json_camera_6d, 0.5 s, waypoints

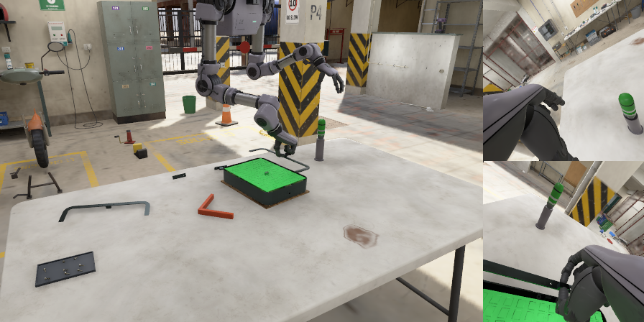R 185 -15 1496, -1 91 40, 95 -12 29, 0, tips 15 37 108, 22 55 109, 5 45 64, -12 42 57, -27 39 52. L 443 -358 1785, 7 95 31, -76 -15 63, 96, tips 15 13 122, 26 -106 124, 5 -106 125, -16 -106 122, -40 -102 103. Base. Camera 641, -1 -93 -37
{"right": {"position": [0.185, -0.015, 1.496], "rotation": [-0.315, -0.386, 0.867, 0.949, -0.119, 0.292], "gripper": 0.000, "thumb": [0.015, 0.037, 0.108], "index": [0.022, 0.055, 0.109], "middle": [0.005, 0.045, 0.064], "ring": [-0.012, 0.042, 0.057], "little": [-0.027, 0.039, 0.052]}, "left": {"position": [0.443, -0.358, 1.785], "rotation": [-0.643, 0.280, -0.713, -0.763, -0.149, 0.629], "gripper": 0.096, "thumb": [0.015, 0.013, 0.122], "index": [0.026, -0.106, 0.124], "middle": [0.005, -0.106, 0.125], "ring": [-0.016, -0.106, 0.122], "little": [-0.040, -0.102, 0.103]}, "base": [0.000, 0.000, 0.000]}

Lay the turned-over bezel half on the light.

{"right": {"position": [0.184, -0.015, 1.495], "rotation": [-0.315, -0.386, 0.867, 0.949, -0.118, 0.293], "gripper": 0.000, "thumb": [0.017, 0.041, 0.107], "index": [0.022, 0.052, 0.106], "middle": [0.005, 0.045, 0.064], "ring": [-0.012, 0.042, 0.057], "little": [-0.027, 0.038, 0.053]}, "left": {"position": [0.442, -0.358, 1.784], "rotation": [-0.643, 0.280, -0.713, -0.763, -0.150, 0.629], "gripper": 0.096, "thumb": [0.015, 0.013, 0.122], "index": [0.026, -0.106, 0.124], "middle": [0.005, -0.106, 0.125], "ring": [-0.016, -0.106, 0.122], "little": [-0.039, -0.102, 0.104]}, "base": [0.000, -0.001, 0.000]}
